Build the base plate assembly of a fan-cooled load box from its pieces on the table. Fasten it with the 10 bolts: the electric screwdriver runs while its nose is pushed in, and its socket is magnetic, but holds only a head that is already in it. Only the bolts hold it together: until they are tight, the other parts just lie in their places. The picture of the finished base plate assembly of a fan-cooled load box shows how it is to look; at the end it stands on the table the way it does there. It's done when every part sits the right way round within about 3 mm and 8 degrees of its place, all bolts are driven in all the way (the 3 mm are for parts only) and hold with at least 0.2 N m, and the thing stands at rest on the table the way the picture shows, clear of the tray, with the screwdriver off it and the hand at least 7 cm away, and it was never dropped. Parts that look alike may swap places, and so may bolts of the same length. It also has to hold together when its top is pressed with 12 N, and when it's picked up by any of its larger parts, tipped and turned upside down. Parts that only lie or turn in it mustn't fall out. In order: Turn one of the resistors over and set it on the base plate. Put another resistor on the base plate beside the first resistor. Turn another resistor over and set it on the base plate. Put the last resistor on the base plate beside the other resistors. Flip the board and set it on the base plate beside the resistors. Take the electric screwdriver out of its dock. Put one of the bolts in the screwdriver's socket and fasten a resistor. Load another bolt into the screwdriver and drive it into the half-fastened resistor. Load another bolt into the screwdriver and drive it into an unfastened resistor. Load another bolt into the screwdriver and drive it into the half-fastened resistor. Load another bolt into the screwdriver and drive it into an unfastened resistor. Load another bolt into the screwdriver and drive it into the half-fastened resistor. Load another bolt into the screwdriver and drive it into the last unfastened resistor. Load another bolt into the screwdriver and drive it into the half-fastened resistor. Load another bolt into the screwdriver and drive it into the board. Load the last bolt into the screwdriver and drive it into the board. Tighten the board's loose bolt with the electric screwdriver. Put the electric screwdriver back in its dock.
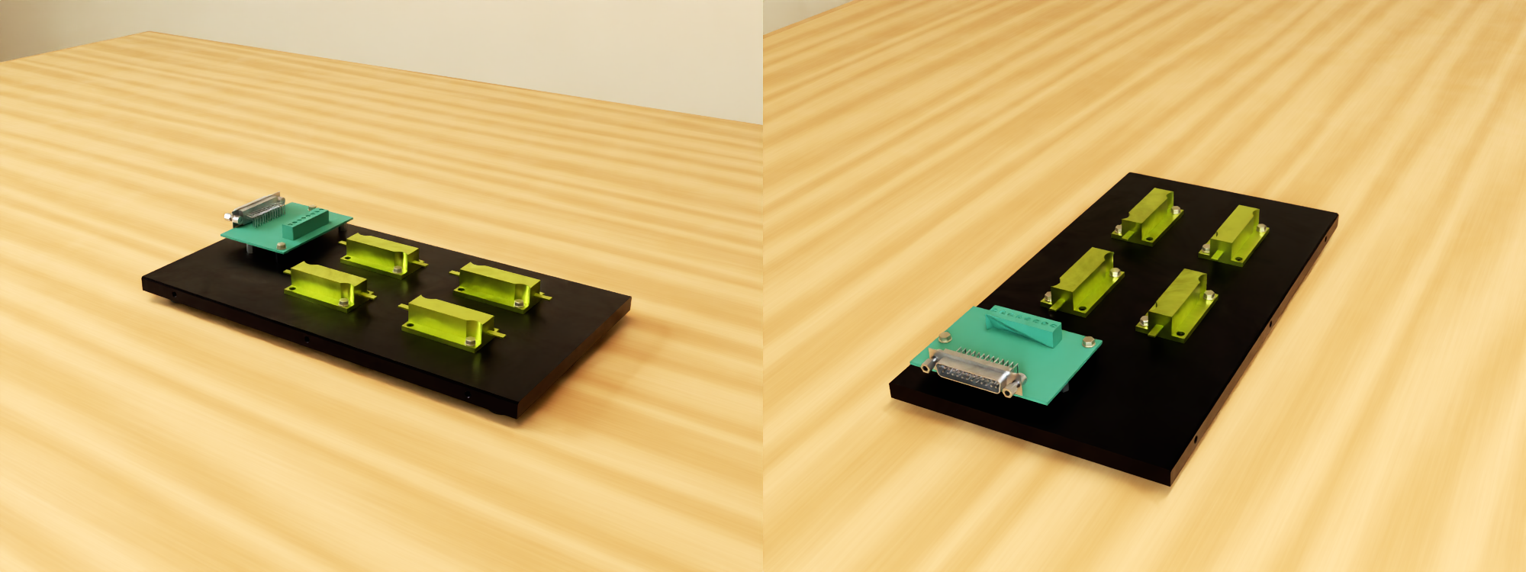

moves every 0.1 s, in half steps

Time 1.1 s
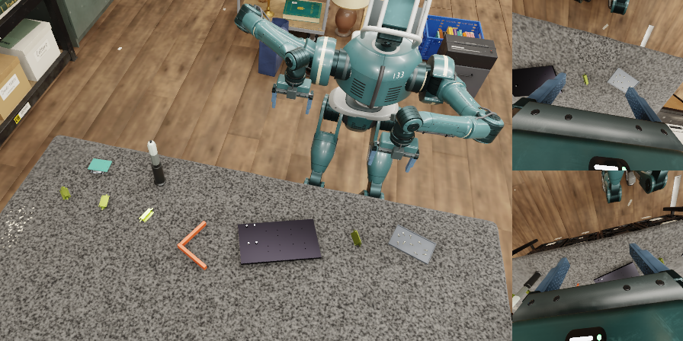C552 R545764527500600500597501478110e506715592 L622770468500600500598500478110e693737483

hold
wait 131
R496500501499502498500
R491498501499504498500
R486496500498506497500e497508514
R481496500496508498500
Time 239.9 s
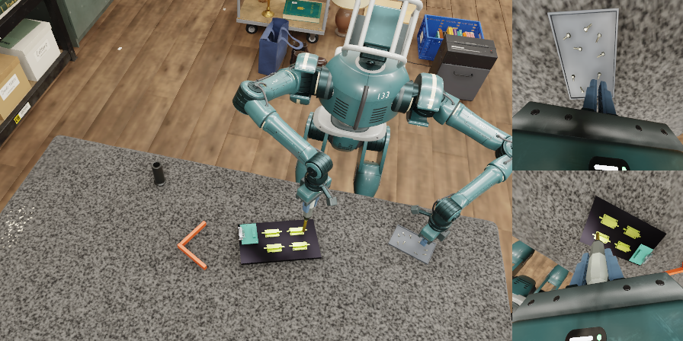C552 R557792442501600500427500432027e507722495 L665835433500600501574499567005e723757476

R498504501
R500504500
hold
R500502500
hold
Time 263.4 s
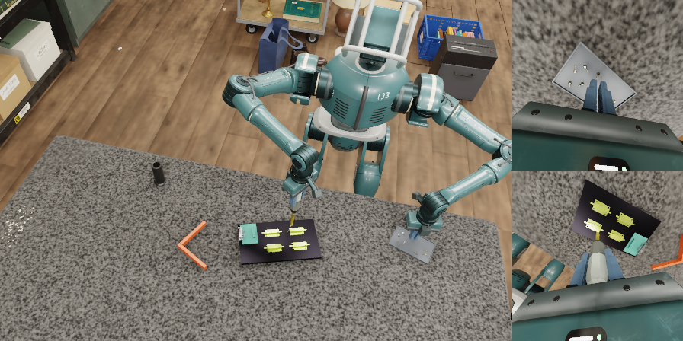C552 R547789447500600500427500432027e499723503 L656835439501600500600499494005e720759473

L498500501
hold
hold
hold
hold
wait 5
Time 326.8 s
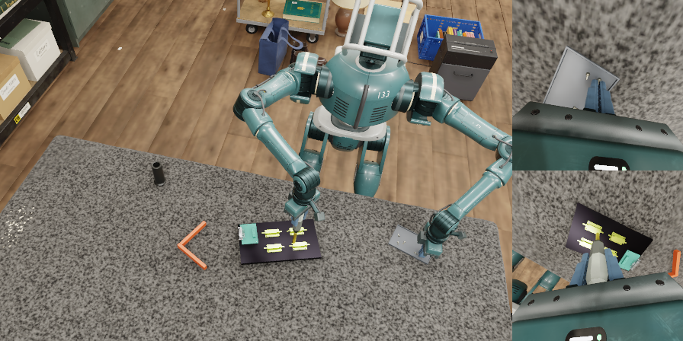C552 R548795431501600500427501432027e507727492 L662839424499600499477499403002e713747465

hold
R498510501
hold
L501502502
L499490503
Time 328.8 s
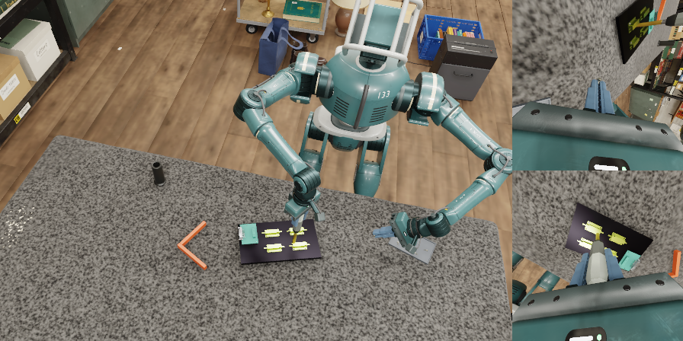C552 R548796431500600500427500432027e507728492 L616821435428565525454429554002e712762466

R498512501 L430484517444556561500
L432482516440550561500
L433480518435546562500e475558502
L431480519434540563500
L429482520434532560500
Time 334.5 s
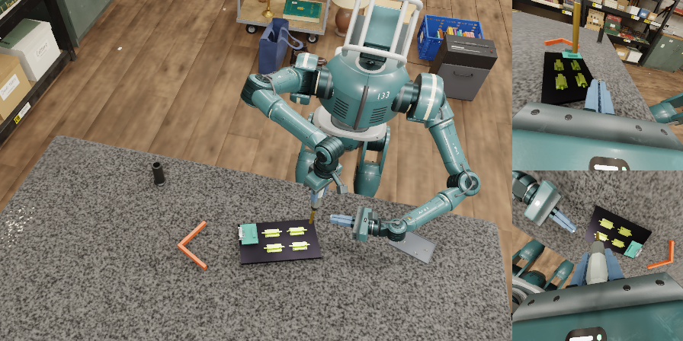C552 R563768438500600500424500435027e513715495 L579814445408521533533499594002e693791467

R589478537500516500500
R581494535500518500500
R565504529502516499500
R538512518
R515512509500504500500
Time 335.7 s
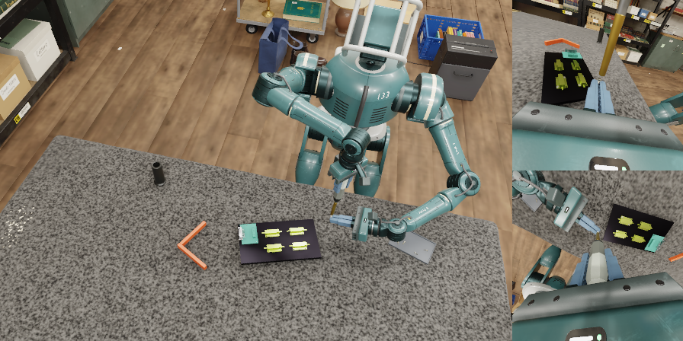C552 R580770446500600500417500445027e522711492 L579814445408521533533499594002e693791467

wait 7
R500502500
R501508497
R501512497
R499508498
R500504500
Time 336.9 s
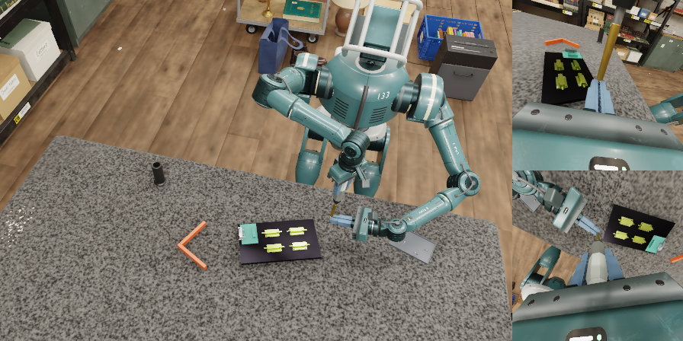C552 R580772445500600500417500445027e522712491 L579814445408521533533499594002e693791467

hold
R503500498499500498500
R505498497
R503500498499490498500
R500502500499474498500
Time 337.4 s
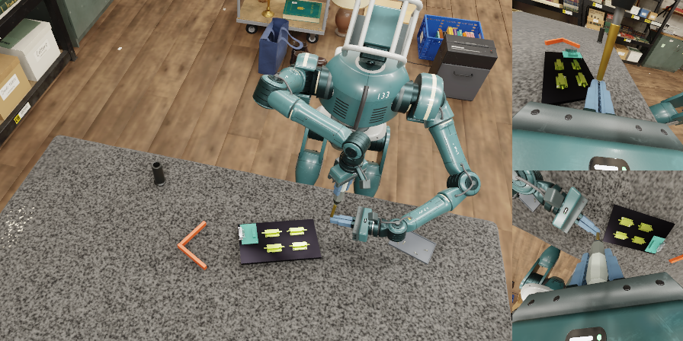C552 R580772445499600501418500442027e522712491 L579815445408521532533499594002e693791467

R497502502499466498500e492504503
R498500501499464498500
R500498500499472498500
hold
hold
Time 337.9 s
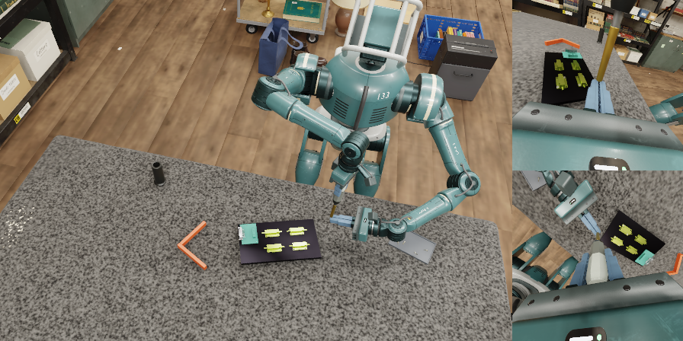C552 R580772445500600501435501424027e521713491 L579814445408521533533499594001e693791467

hold
hold
hold
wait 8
R500500500
L500500500500500500514
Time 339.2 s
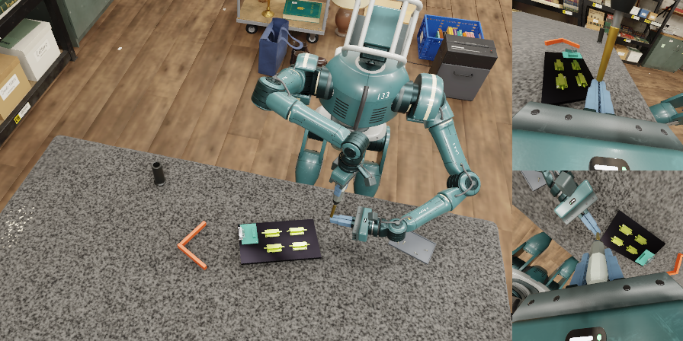C552 R580772445500600501435501424027e521713491 L579814445408521533533499594002e693791467

R498500501 L500500500500500500509
R498500501
hold
hold
R501492502
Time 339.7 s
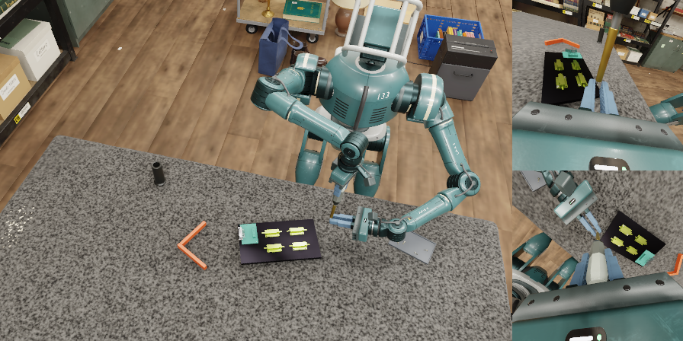C552 R579773445500600500435501424027e520714491 L579814445408521533533499594010e693791467

R501486502
R500478500
R501472497
R501474497
R500480500
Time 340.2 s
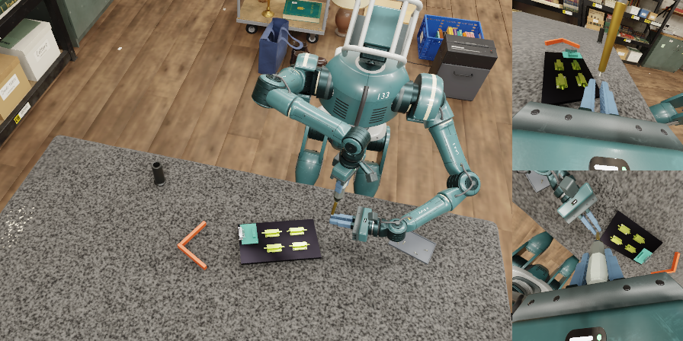C552 R580767445500600500435501424027e521712492 L579814445408521533533499594010e693791467

hold
R498494501
hold
hold
hold
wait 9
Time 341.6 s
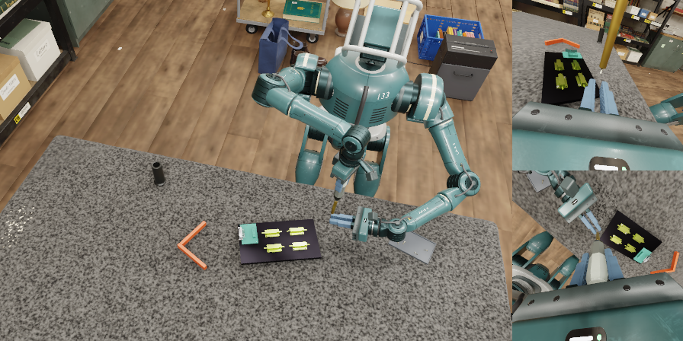C552 R579766445500600500435501424027e521711492 L579814445408521533533499594010e693791467

hold
hold
hold
hold
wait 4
R487500499 L511500498
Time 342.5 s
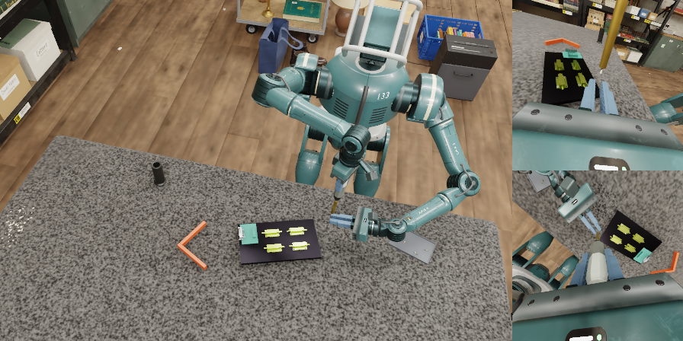C552 R579766445500600500435501424027e521711492 L579814445408521533533499594010e693791467

R472500497 L525500491502500499503
R447506492 L547504484512496490500
R426514489500502500500 L565510479523492477495e542462499
R417524490500506500500 L570514483540484462500
R415532491500508500500e452516525 L569514488555476449500
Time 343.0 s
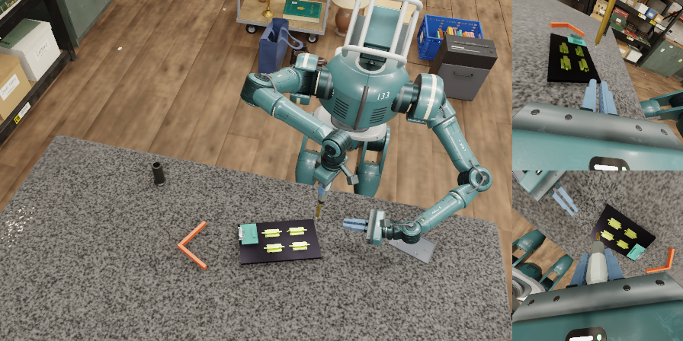C552 R566769443501600500434500425027e511715496 L590816442409528531528483595008e702783467

R415536491500508500500 L570512490563468442500
R416536488500508500500 L571512487561462440500
R417538490501508502500 L571512487559458440500
R418540492501508502500 L571514487557452441500
R432542495500506500500 L573514488555446442500
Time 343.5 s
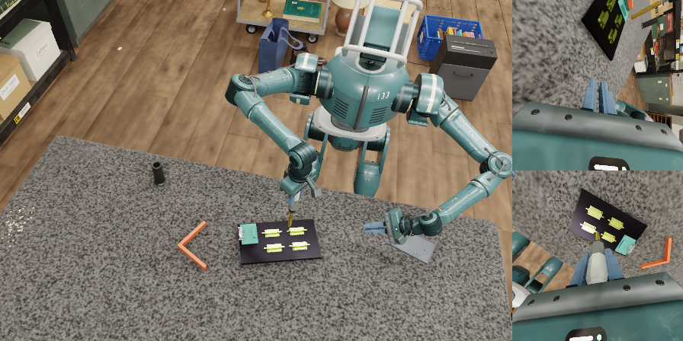C552 R542780440500600501428501430027e500721502 L611820438424560526468432566007e712765466

R450544497500506500500 L573514488550442445500
R473536499 L575512487546436446500
R492522498 L576510488541432446500e514448507
R500510500 L576508488538430449500
L575508487532426450500
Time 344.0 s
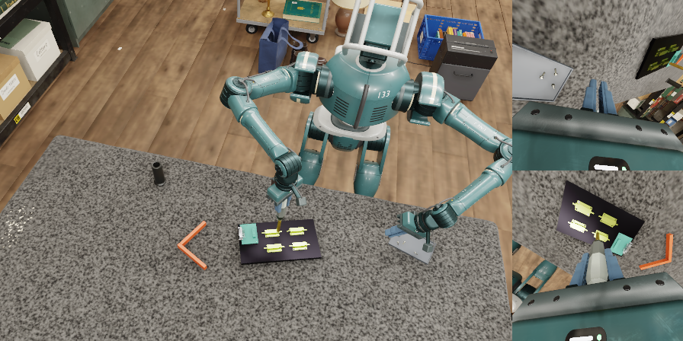C552 R535789440500600501426501432027e497725503 L632823435448584517415447501007e717751469

L574512485528422451500
L574510485522420454500
L577512486516418456500
L578512484510416457500e503476505
L575510487505416461500
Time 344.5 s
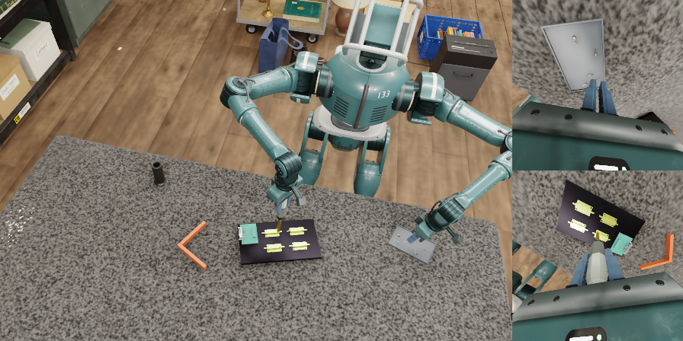C552 R535789440500600501426501432027e497725503 L652826431478597506428488431007e719745471

L569510488502420463500
L556522490499436472500
L537536490497458481500
L518536495498478489500
L507530500
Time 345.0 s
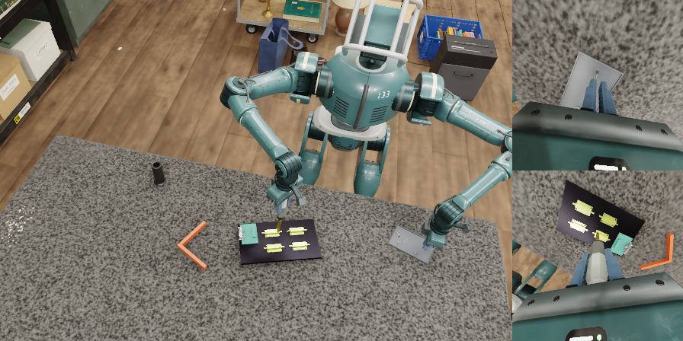C552 R535789440500600501426501432027e497725503 L665833429500600499469499405007e718745470

L501516502
hold
R500498500 L500500500
L500500500
hold
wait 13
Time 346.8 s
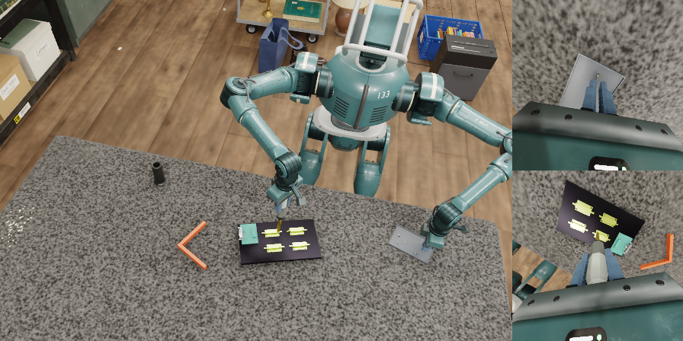C552 R535789440500600501426501432027e497725503 L665835429500600499469499405007e718745470

hold
hold
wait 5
R502504499 L500506500
R502512496 L499516503501502502500
R502516496 L501520504
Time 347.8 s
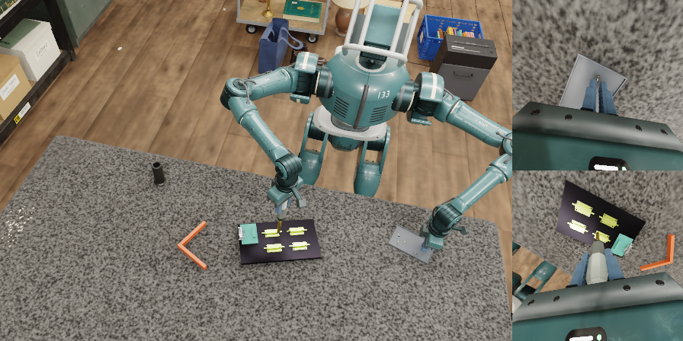C552 R535791439500600501426501432027e497726503 L665837429499600500468500405007e718746469

R501514497 L502518503
R500510500 L501512502
R498506501 L501508502
R499504503 L500506500
R499504503 L498504501
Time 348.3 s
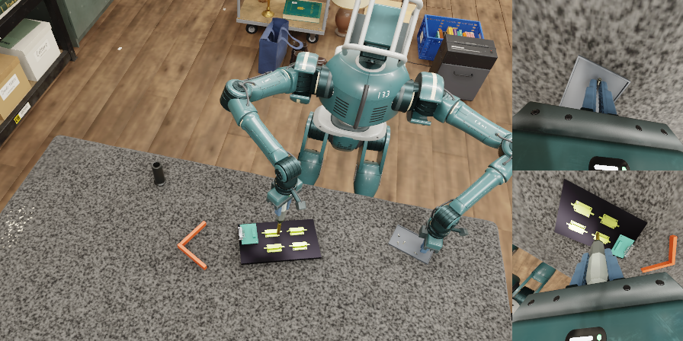C552 R535793440500600501426501432027e497727502 L665839429499600500468499405007e717747469

hold
hold
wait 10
L498504501501500502497
R500504500
R499508498
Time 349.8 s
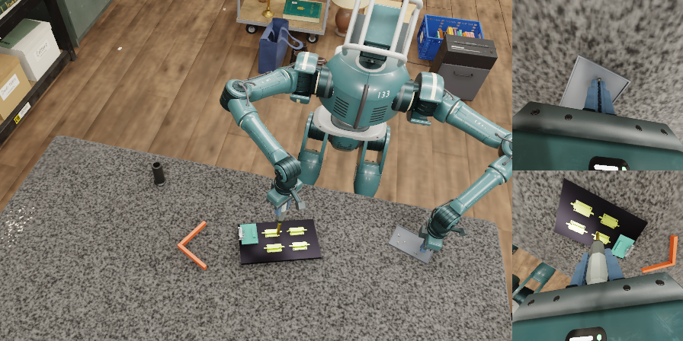C552 R535794440500600501426501432027e496727502 L665839430499600500469500405003e717747469

R499508498
R502506499 L500504500500500500497
R500510500498500501500
R500514500
L500504500500500500504
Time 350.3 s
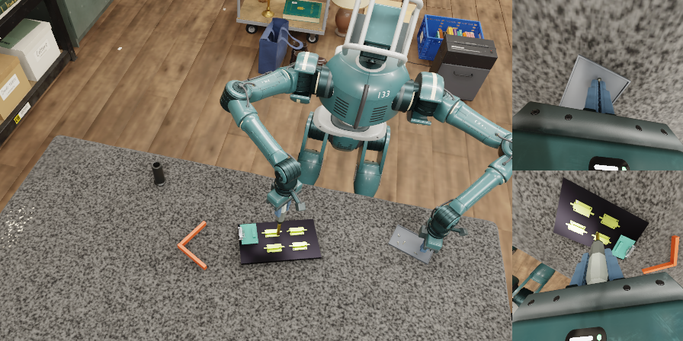C552 R535795440500600501426501432027e496728502 L665839430499600500469499405002e717747469

hold
R499510498
hold
hold
R499510498
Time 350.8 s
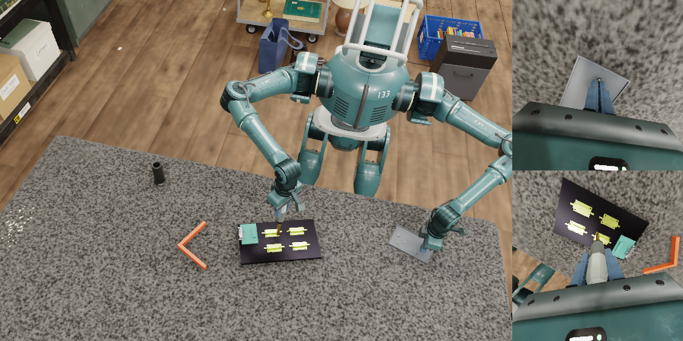C552 R535796440500600501426501432027e497728502 L665839430499600500469499405002e717747469

hold
L500500500
R499510498 L503488501
L498472501501504502500
L487458502503518508500
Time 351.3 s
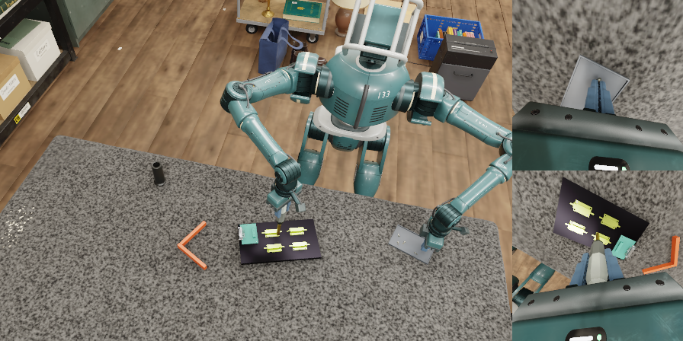C552 R535796440500600501426501432027e497728502 L665836430499600500468499405002e718746470

L472458504503536515500
L449468507502558525500
R500510500 L433480511501576535500
L425486513496586541500
L423488514491586544500
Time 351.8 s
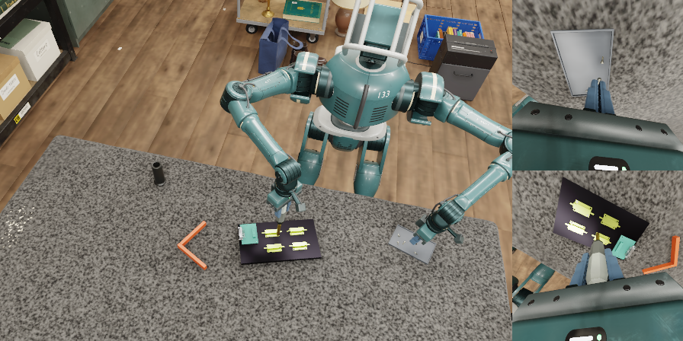C552 R535796440500600501426500432027e497728502 L651829432476597508423486437002e719747471

R499510498 L424486512483584547500
R499512498 L423486510477582549500
R500512500 L421488511471580550500
L421488511466578551500
L426484511461574554500e486532490
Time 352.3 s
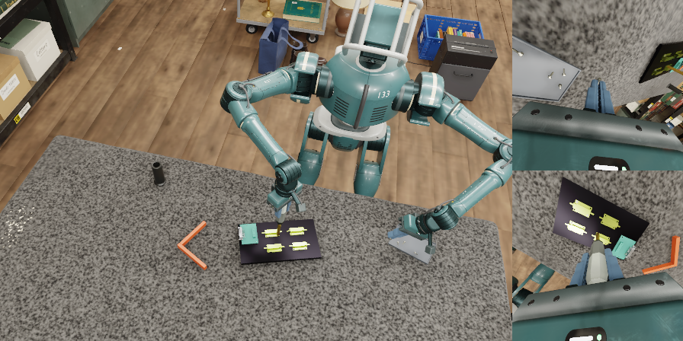C552 R535796440500600501426500432027e497728502 L633825435447583518416446503002e716755469

Re499502503 L426480511457568555500
L427478512452564555500
R500512500 L426478511447560558500
L425482509444556561500
L425484509441550560500
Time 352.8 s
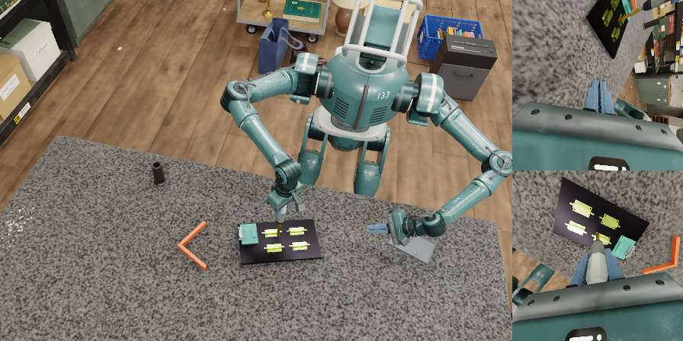C552 R535796440500600501426500432027e497728502 L610819438421555527480435573002e711767466

L427484510438544562500
L429482513435536562500
L431484515437530558500
L428486514445522551500
L427492517464514536500
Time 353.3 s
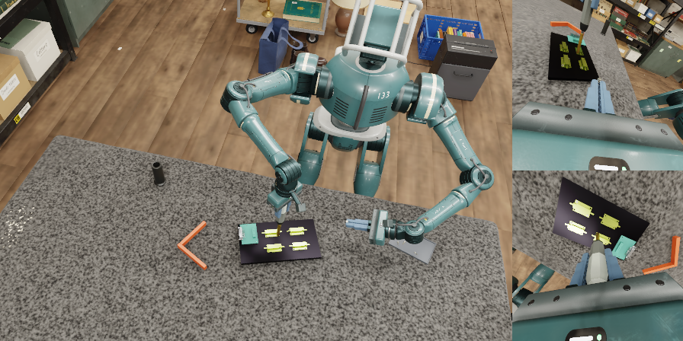C552 R535796440500600501426500432027e497728502 L593815441410528532528482594002e700785468

L433496518480506518500
L449498514492502505500
L468500509
L484500505
hold
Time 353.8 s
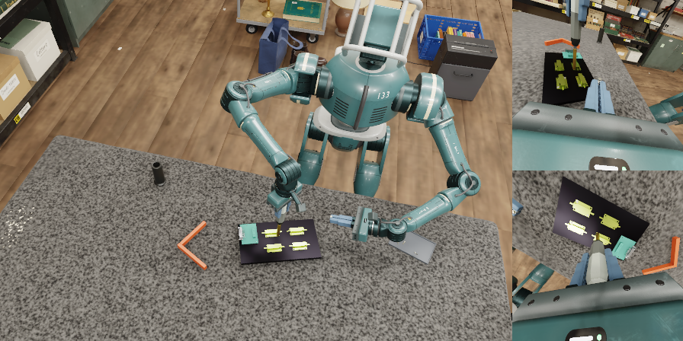C552 R535797440500600501427500431027e497728502 L579814445408521533533499594002e693790466

hold
hold
hold
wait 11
R500506500
R498496501
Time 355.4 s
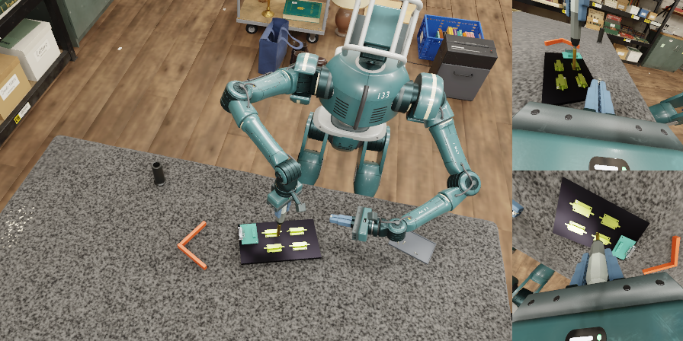C552 R535796440500600501426500432027e497728502 L579814445408521533533499594002e693790466

R498480501
R499458503
R509428503
R525414505
R543412507
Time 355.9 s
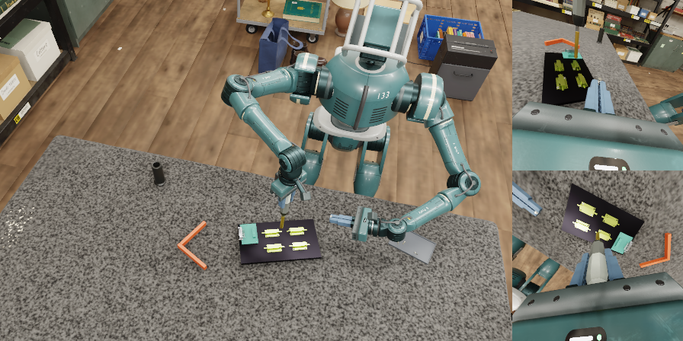C552 R538781441500600500426500432027e498723504 L579814445408521533533499594002e693790466

R564418510e532454491
R580430512500502500500
R587446512500508500500
R591464512500516500500
R600480511500520500500
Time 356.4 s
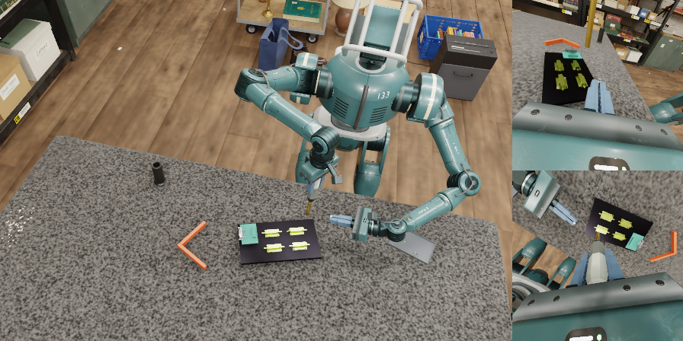C552 R561766444500600500421500439027e508713499 L579814445408521533533499594002e693790466

R602494510500522500500e562476471
R594504508500522500500
R572510508500518500500
R542514506499510498500
R517512503
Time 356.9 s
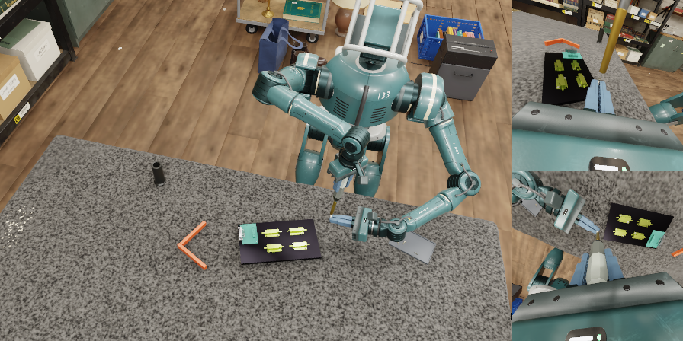C552 R579768446500600500413500451027e521709493 L579814445408521533533499594002e693790466

R503506501
hold
R500498500
R500498500
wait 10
R498502501
R496508501
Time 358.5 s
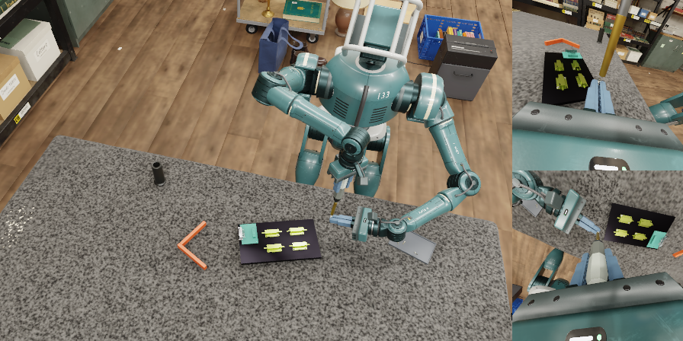C552 R579769446500600500413500451027e521710492 L579814445408521533533499594002e693790466

R494514499
R497512499
R499508498
R502502499
R503502498
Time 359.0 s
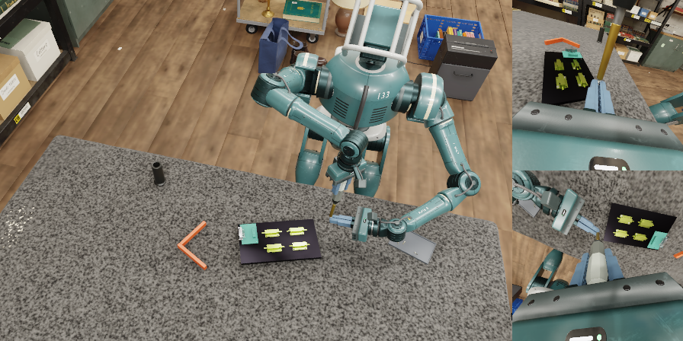C552 R579772445500600500413500451027e521711492 L579814445408522533533498594002e693790466

R506500498
R503498501500494500500
R498498501502480499500 L500498500501500502500
R497500502501468497500 L500498500
R497500502500464500500
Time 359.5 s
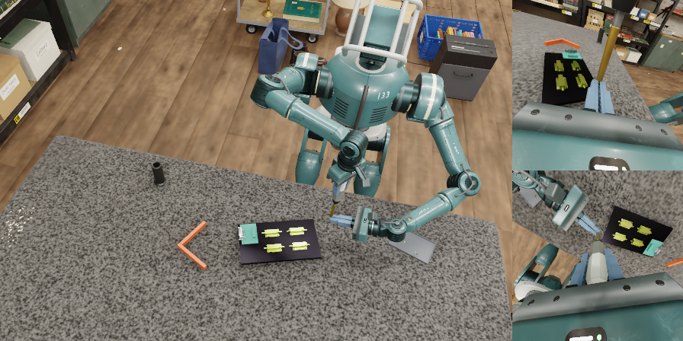C552 R579772445501600500422500437027e520712491 L579814445408521533533498594002e693790466

R501498502500468500500
hold
R500500500
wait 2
R500498500501500502500
hold
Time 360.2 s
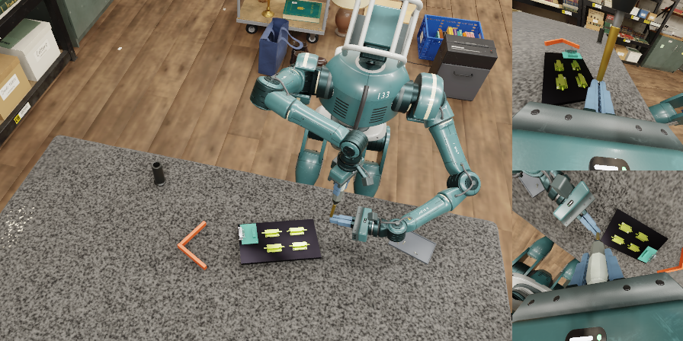C552 R579772445501600500430500429027e520713491 L579814445408521533533498594002e693790466

hold
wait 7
R500500500 L500500500500500500514
L500500500500500500508
hold
hold
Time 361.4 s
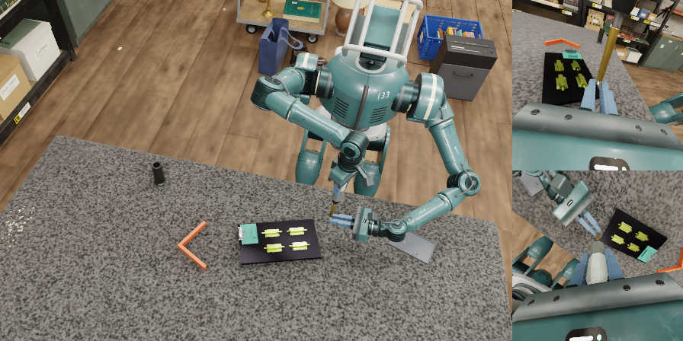C552 R579772445500600500430500429027e520713491 L579814445408521533533498594010e693790466

hold
R500494500
R500488500
R499480498e502488506
R499474498
R499476498
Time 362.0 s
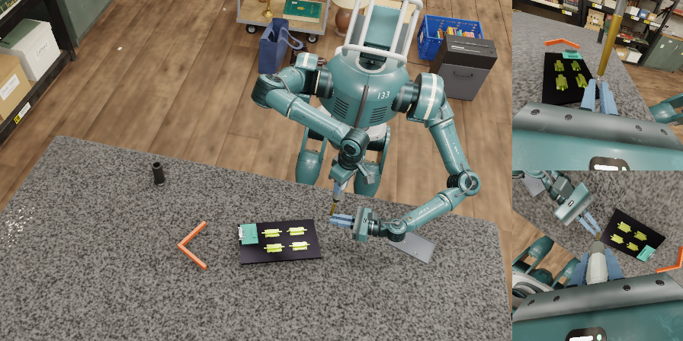C552 R579769445500600500430500429027e521711492 L579814445408521533533498594010e693790466

R500480500
R500488500
hold
R498498501
hold
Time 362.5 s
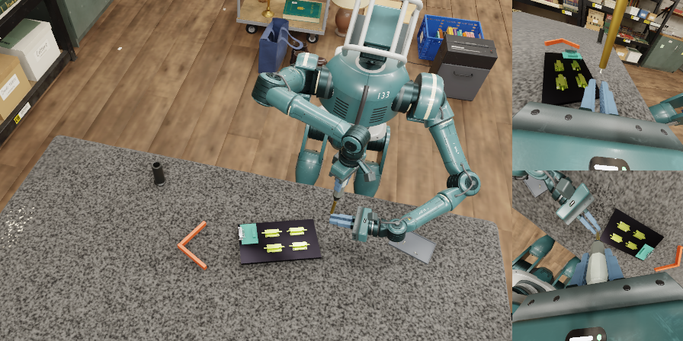C552 R579766445500600500430500429027e521711492 L579814445408521533533498594010e693790466

hold
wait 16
R496498501 L504500499
R479498502 L516500495
R456502502 L533502488494500499503
R426508501 L555508485477502494503e541476504
